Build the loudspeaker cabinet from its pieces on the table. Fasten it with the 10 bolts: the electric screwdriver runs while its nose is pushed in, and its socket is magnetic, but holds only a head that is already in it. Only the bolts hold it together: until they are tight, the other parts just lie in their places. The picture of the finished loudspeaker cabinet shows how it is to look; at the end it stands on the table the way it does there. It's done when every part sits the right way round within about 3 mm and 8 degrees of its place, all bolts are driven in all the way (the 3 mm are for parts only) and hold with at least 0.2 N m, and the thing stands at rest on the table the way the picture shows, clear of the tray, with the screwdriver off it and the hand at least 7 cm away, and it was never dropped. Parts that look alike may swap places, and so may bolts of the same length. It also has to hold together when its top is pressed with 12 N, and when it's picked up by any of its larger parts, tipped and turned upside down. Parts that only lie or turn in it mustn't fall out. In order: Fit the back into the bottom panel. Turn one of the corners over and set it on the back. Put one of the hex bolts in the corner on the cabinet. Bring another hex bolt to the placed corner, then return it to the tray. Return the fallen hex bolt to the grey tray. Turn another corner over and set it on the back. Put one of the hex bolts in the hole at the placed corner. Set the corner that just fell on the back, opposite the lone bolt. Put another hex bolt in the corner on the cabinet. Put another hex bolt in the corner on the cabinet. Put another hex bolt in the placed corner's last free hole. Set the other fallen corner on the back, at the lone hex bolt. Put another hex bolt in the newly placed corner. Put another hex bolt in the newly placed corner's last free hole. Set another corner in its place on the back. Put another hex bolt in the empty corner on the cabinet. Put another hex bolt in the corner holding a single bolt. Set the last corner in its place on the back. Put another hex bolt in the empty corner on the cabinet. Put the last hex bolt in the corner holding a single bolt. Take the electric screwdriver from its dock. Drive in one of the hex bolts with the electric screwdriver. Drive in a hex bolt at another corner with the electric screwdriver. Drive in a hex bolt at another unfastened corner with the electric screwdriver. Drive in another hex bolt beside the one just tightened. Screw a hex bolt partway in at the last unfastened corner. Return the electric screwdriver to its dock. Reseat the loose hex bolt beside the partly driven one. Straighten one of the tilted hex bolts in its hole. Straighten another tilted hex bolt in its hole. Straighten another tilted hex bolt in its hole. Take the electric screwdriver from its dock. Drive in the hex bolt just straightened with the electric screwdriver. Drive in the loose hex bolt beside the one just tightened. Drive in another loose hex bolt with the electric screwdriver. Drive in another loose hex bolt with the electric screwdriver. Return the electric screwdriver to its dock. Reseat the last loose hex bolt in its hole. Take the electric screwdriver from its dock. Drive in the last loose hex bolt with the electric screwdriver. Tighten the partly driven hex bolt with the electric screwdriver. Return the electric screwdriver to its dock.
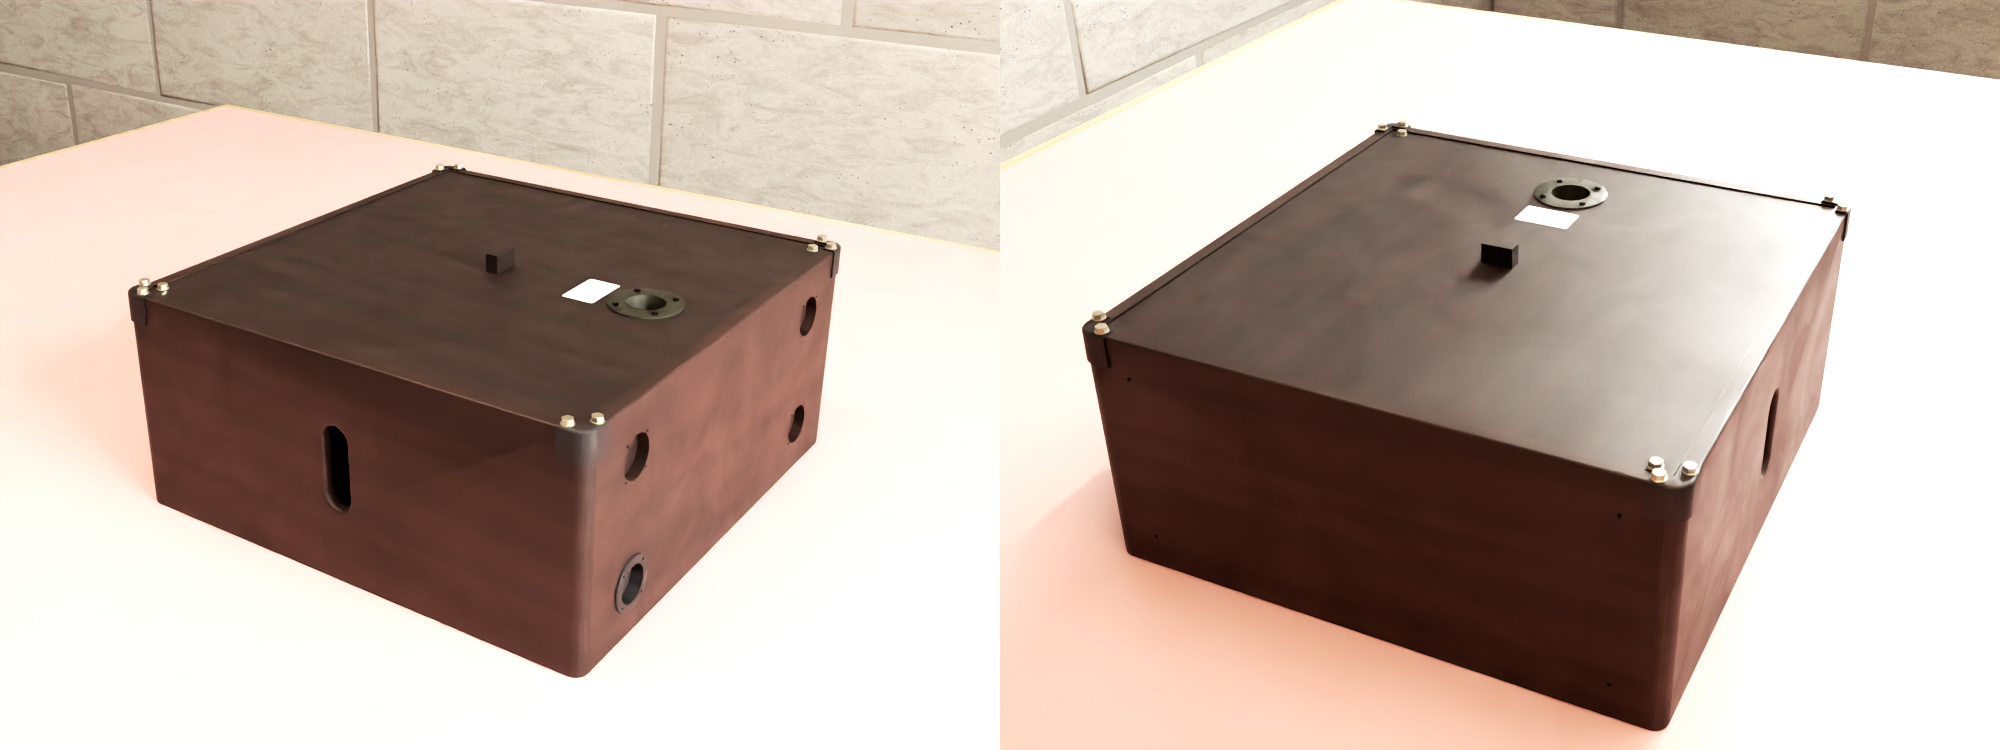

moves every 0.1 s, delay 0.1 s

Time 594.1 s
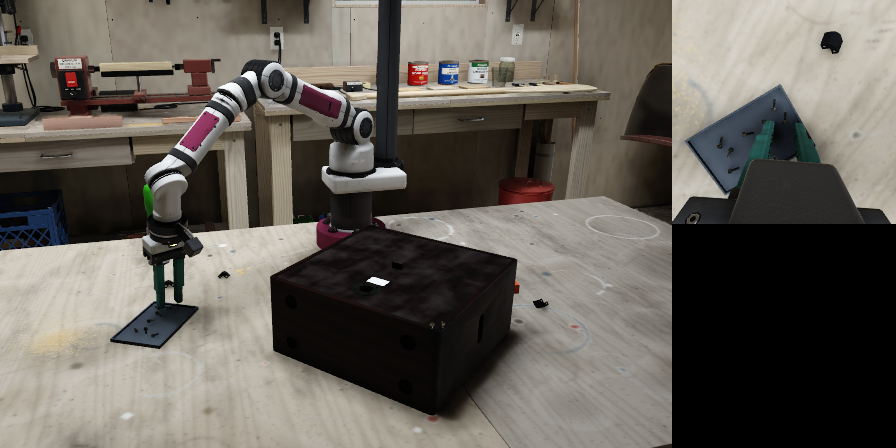C520 R417633506489599513576500565024

hold
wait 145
R500500500500500500486
R500502500
R500503500
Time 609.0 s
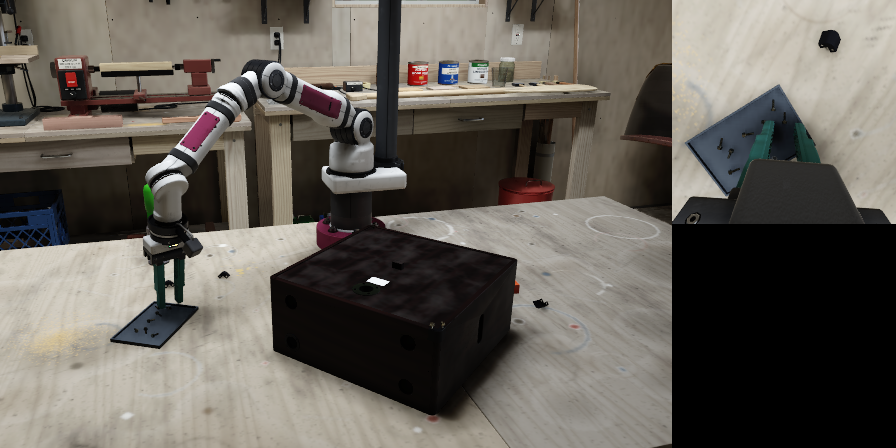C520 R417633506489599513577500564024

R500504500500499500500
R500505500
R500505500
R500505500
